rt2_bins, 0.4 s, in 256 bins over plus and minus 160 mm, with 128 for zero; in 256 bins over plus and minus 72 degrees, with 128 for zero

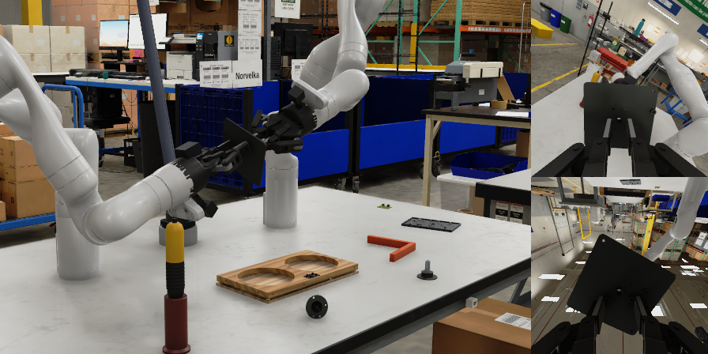R 419 -193 1070, 0 95 32, -100 1 -5, 40. L 420 -124 1077, 0 -95 -31, -87 -16 47, 19. Camera 1469 -1156 1275, -69 70 -18, 71 71 1

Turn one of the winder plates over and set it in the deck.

0 128 128 128 128 128 128 165 128 119 123 128 128 128 198
